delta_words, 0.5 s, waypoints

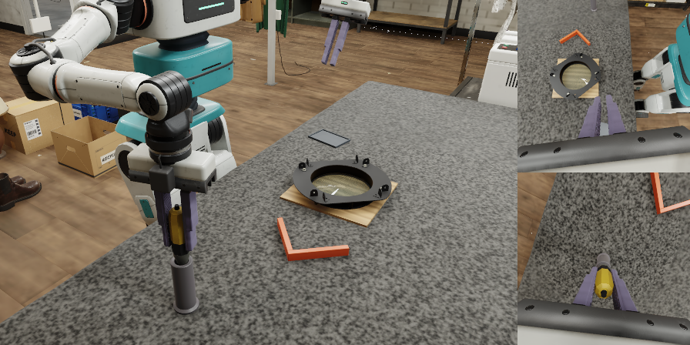R -135 486 627, 0 100 1, 96 0 -29, 29. L 194 354 1252, -29 86 -41, -90 -9 43, 13. Base. Camera 1400, 0 49 87, 100 0 0

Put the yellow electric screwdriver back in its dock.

R right 1 down 6 tipnear 1 close 10 L right 0 cw 1 B500500500
